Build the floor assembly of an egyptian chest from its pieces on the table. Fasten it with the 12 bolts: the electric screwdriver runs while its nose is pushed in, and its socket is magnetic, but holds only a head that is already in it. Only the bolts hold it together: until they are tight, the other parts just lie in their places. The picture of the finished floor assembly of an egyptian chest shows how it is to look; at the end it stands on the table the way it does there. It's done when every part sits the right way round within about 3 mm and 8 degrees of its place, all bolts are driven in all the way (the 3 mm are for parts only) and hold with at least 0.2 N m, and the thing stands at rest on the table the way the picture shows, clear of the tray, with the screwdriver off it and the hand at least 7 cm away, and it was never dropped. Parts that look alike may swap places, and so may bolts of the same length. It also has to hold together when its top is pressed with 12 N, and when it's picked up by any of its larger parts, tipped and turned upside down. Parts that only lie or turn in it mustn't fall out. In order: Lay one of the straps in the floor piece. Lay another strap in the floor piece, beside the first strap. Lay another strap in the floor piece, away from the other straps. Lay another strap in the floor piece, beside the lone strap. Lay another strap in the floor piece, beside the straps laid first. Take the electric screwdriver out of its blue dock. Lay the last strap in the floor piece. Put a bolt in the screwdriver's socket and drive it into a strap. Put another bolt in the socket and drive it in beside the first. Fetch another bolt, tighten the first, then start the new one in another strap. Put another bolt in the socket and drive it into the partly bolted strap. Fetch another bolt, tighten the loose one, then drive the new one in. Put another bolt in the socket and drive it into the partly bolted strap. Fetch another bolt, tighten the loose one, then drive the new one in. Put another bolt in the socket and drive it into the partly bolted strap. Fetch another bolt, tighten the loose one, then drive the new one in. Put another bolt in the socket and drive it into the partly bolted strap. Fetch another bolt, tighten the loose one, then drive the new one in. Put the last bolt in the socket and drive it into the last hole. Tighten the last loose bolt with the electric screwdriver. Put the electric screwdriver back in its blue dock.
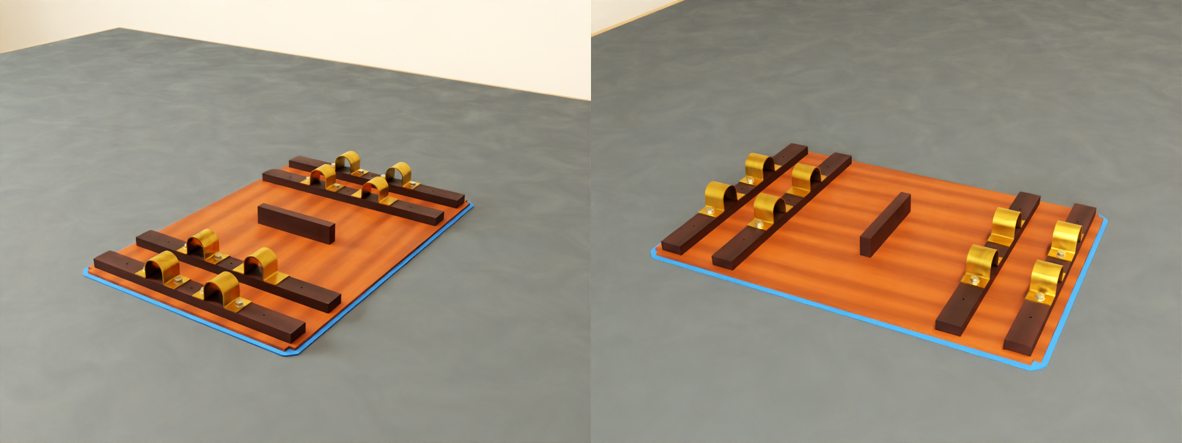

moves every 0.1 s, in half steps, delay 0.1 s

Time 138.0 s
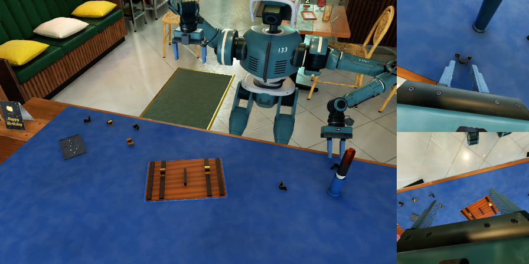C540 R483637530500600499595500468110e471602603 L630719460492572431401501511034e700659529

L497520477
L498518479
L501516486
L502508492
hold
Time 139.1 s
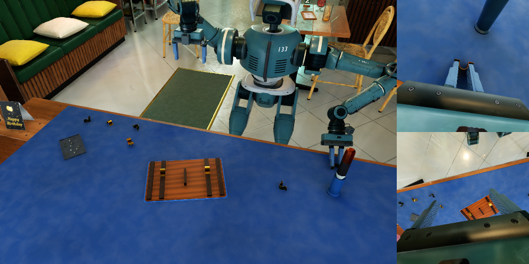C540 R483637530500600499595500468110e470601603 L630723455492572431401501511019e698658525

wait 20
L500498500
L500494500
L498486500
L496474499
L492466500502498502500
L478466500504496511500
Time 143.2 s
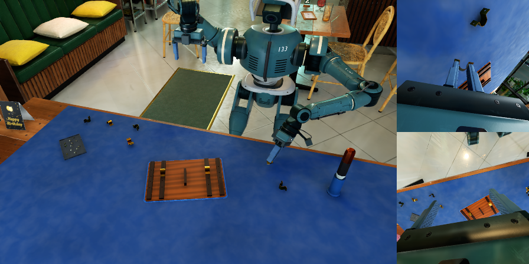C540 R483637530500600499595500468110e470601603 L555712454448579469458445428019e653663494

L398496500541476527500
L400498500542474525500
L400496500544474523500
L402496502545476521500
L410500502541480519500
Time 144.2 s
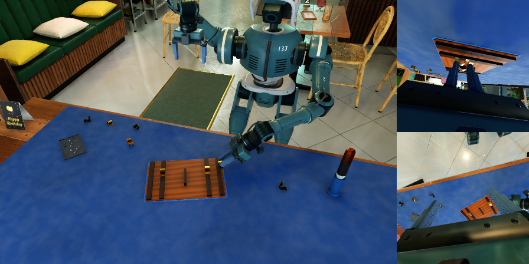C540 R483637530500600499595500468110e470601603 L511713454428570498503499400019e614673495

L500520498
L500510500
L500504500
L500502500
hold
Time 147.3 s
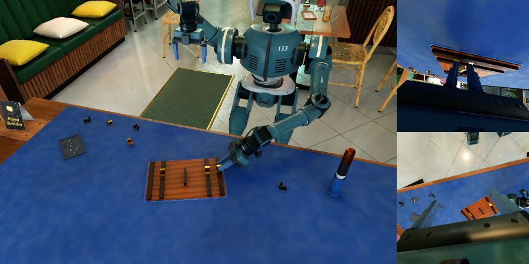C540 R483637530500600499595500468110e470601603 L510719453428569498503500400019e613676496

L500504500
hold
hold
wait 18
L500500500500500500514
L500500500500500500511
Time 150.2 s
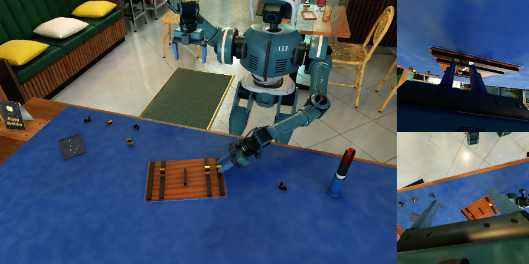C540 R483637530500600499595500468110e470601603 L510719453428569498503500400030e613676496

L500464500
L500458500
L500454498
L500458500
L498464500
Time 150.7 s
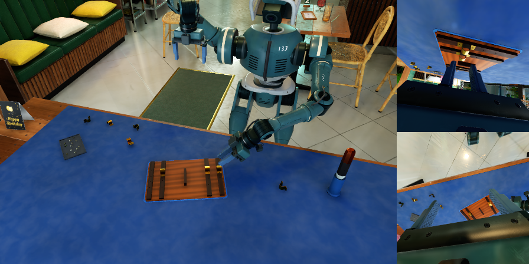C540 R483637530500600499595500468110e470601603 L510708453428569498503500400030e614671495

L498476500
L500486502
L500494502
hold
hold
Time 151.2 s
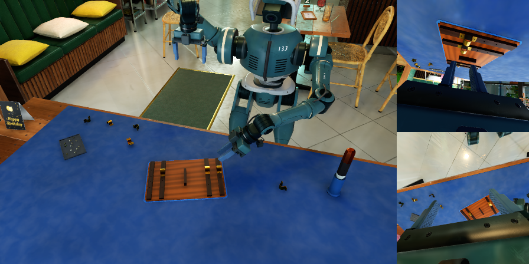C540 R483637530500600499595500468110e470601603 L510703453428569498503500400030e614668494

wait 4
B501500500
B509502500
B522505500
L501504496 B536508500
B547511500
B554513500
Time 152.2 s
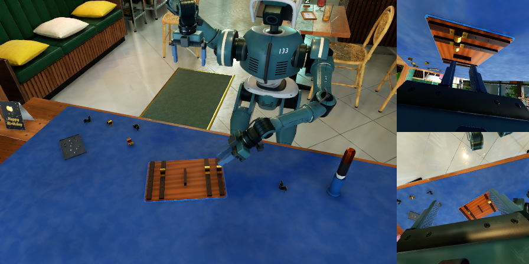C540 R482637522500600499595500468110e469601594 L509703445428569498503500400030e613668485

B556513500
B554512500
B547510500
B537508500
B523505500
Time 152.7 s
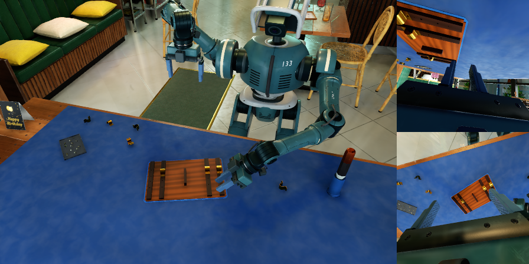C540 R479637491500600499595500468110e466601564 L506704415428569498503500400030e610668456

B509502500
hold
hold
hold
hold
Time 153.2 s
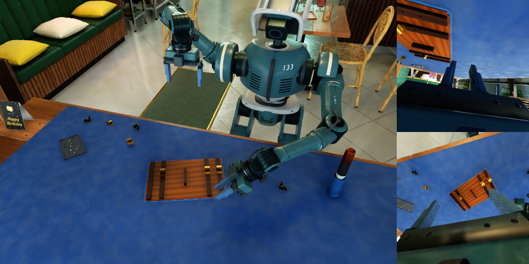C540 R479637486500600499595500468110e465601558 L506703409428569498503500400030e609668450

hold
hold
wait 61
R500502500500502500460
R495508505498510502460
R487516512495522503460
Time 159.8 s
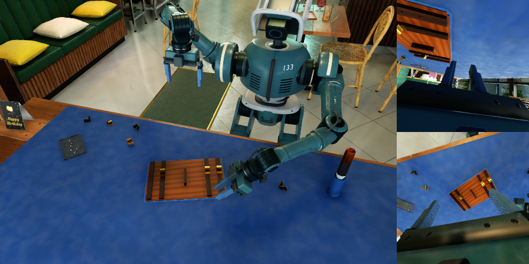C540 R479638485500600499595500468108e465601558 L506703409428569498503500400030e609668449

R473530521493544507460
R461546529488564508460
R452556535482580507460
R446564542478592506463
R444566544477594503500
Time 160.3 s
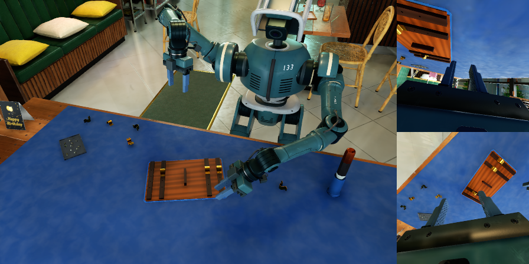C540 R470647492492599491569499427063e462606570 L506703409428569498503500400030e609668449

R446564542473594503500
R447564540471594500500
R447562540468592496500e490568567
R447558538468586496500
R452554537469580494500e525520566
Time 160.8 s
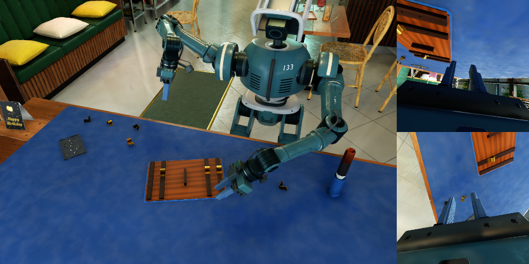C540 R455666504479595478487475404035e456623589 L506703409428569498503500400030e609668449

R451556539465580491500
R448560543462584488500
R446564544458584485500
R444564546455586483500
R446564544451584480500
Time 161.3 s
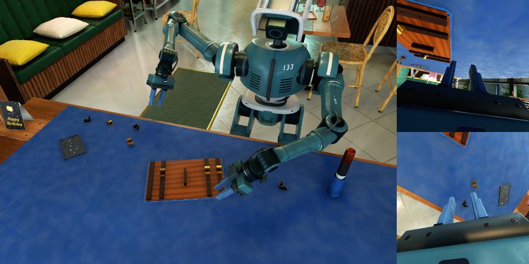C540 R442682515467588467424454455035e467625607 L506703409428569498503500400030e609668449

R446566544449582479500
R446566544448578477500
R446564544446576475500
R451562541448568475500
R460560535456556477500
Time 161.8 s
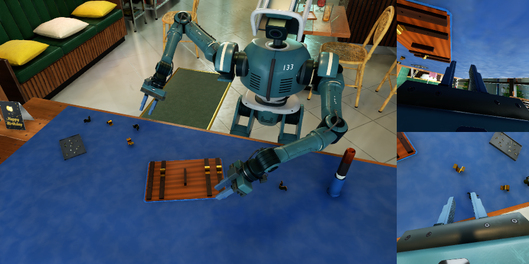C540 R427701527455577456413473541035e474630616 L506703409428569498503500400030e609668449

R472554525467540483500
R483546513482522490500
R493534507493510496500
R495522503498504498500
R498510502
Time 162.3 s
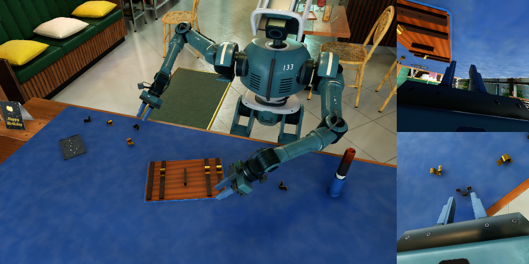C540 R421714533450571451429499571035e474644621 L506703409428569498503500400030e609668450

R500504500500500500500
hold
hold
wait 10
R498502500
R495506497
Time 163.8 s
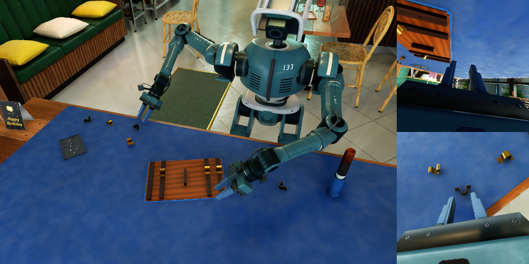C540 R421716533450571451430500571035e474645621 L506703409428569498503500400030e609668449

R491510492
R488516489
R484520487
R482522486
R486518487
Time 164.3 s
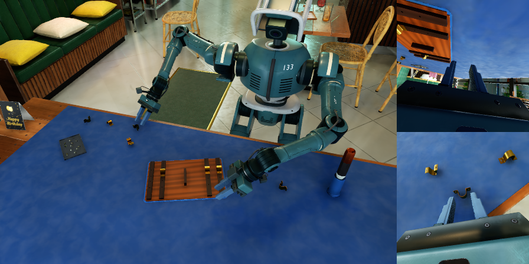C540 R417720530450571451430500571035e469649618 L506703409428569498503500400030e609668449

R491514492
R495508495
hold
hold
R502500500500500500481
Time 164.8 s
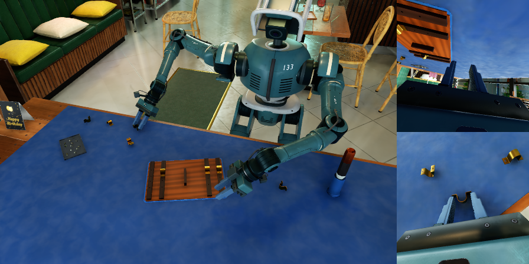C540 R415722528450571451430500571035e468650617 L506703409428569498503500400030e609668449

hold
R500500500
hold
hold
hold
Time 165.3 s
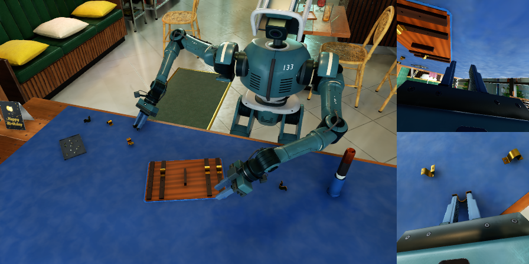C540 R415722528450571451430500571019e468650617 L506703409428569498503500400030e609668449

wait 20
R500494500
R500488500
R500476498
R503466496500500498500
R515464485500502492500
R529468469499502484500
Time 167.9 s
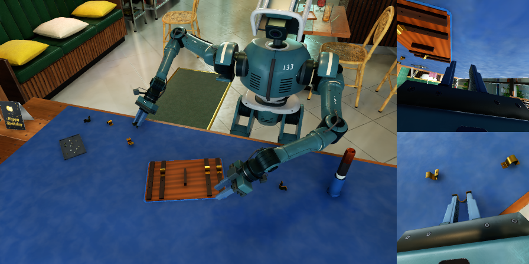C540 R416718528451572451430500571019e469647617 L506703409428569498503500400030e609668449

R543480452501504474500
R558492436503506466500e461510461
R568500426504508460500
R571502425506508458500
R573502425508508459500
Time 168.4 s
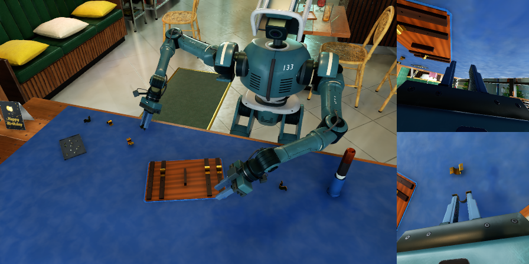C540 R429712514469583454436517575019e461647609 L506703409428569498503500400030e609668449

R573500423508510459500
R571498423508510459500
R571498421510510459500
R573498421514510460500
R573498423514510462500
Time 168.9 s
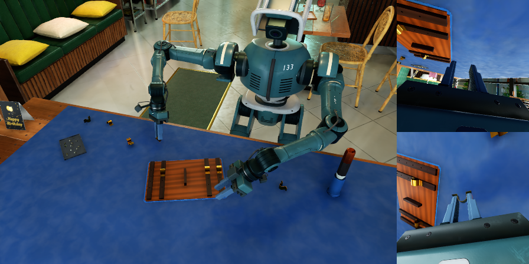C540 R449712492501593464453532582019e447654586 L506703409428569498503500400030e609668449

R573496425516512462500
R573496425518512463500
R573498423518510463500e497518393
R573498423519510465500
R573498423521510466500
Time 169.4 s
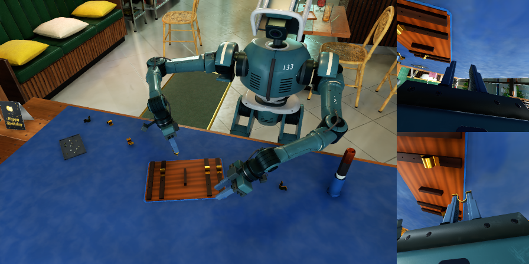C540 R469711471532592478474531592019e443661557 L506703409428569498503500400030e609668450

R571496423523510466500
R571494425523510466500
R570494427525508468500
R565496432524508470500
R558498436524506474500
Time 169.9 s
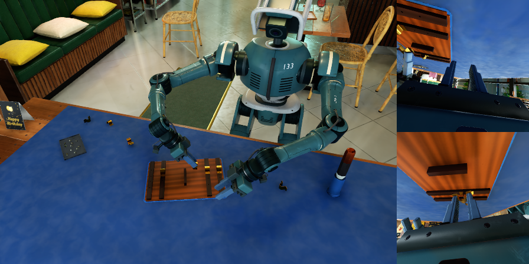C540 R488710450559580495490514599019e451667528 L506703409428569498503500400030e609668450

R543510452518504481500
R529520469511504488500
R513526486
R503526495
R500522500502500500500
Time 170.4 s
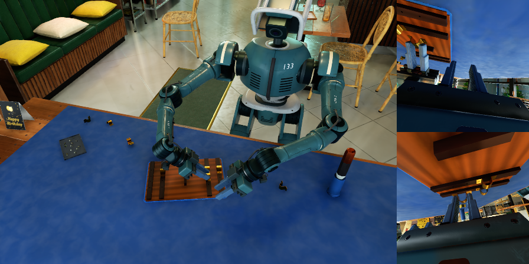C540 R499713438571570503495501600019e462671512 L506703409428569498503500400030e609668450

R500516500
R500508500500500500500
hold
hold
hold
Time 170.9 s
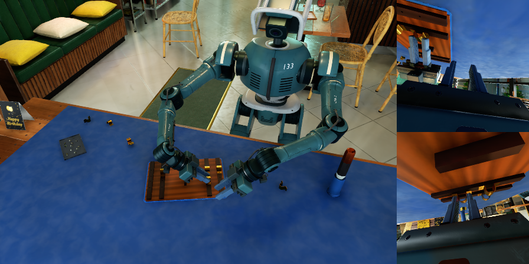C540 R499717438571570503495500600019e463673511 L506703409428569498503500400030e609668450

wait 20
R500502500
R502506500
R502510500
hold
R500504500
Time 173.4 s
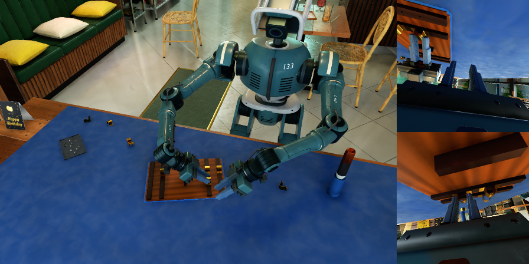C540 R499718438571570503495500600019e463673511 L506703409428569498503500400030e609668450

hold
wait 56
R500502500500500500515
hold
hold
hold
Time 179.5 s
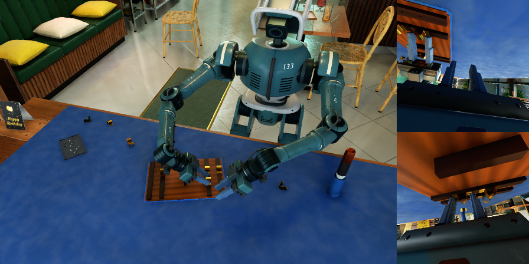C540 R499718438572570503495500600034e463673511 L506703409428569498503500400030e609668450

R500498500
R500492500
R500484500
R498472502
R493464507502500502500
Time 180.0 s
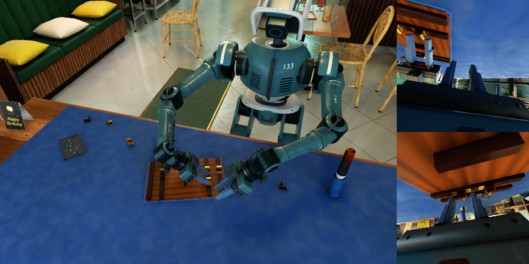C540 R499716438571570503495500600034e463673511 L506703409428569498503500400030e609668450

R476466519506500509500
R455476532509500514500
R435488546512502521500
R423498558515502526500
R413502566515502528500
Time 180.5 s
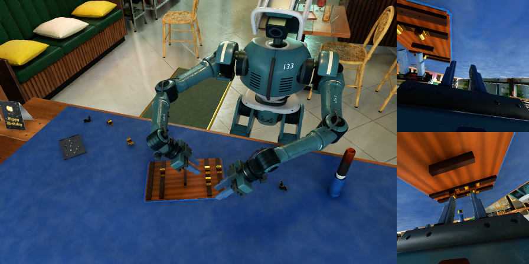C540 R485709448559580509498490599034e456665519 L506703409428569498503500400030e609668450

R411504567514502529500
R411504565516502530500
R411502564516504530500
R411504565514504529500
R411502565512504531500
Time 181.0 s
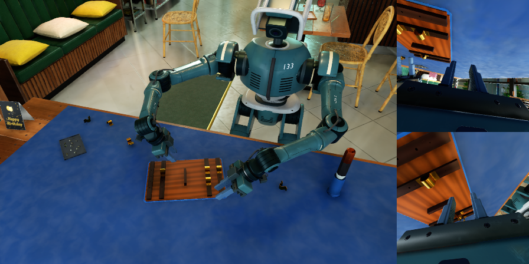C540 R463710464538591519505478597034e450661528 L506703409428569498503500400030e609668450

R409502565512504531500
R411502564512504531500
R411502565510504533500
R411500567510504533500
R411500567510504533500
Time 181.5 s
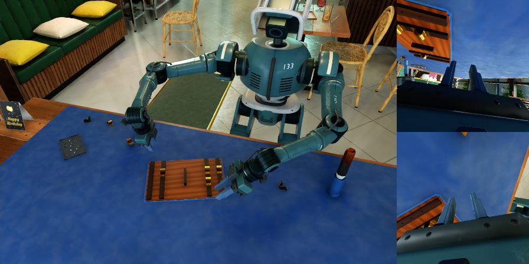C540 R436711484508596528518471594034e445657544 L506703409428569498503500400030e609668450

R411500565508504532500
R409500563508504532500
R409500563508504532500
R409500563505504534500
R409500563505504534500
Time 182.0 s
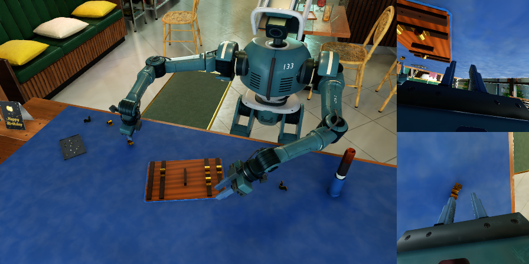C540 R414711500483592534529472591034e443656553 L506703409428569498503500400030e609668450

R409498563503504533500
R409498563503504533500
R411498564503502533500
R414498562501502535500
R414496562499502535500
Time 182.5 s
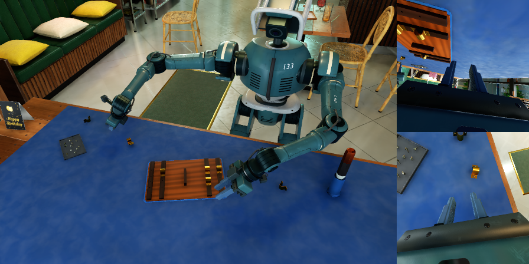C540 R387711519453580538541482589034e443656567 L506703409428569498503500400030e609668450

R413496564499502535500
R411496564499502535500
R416496560499500533500
R426504552498500528500
R443512539498500522500
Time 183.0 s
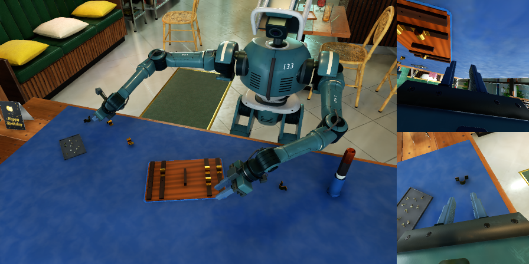C540 R365711535434564538546494589034e444657573 L506703409428569498503500400030e609668450

R462520525499500516500
R481524512
R491522504499500504500
R498514500
R500506498
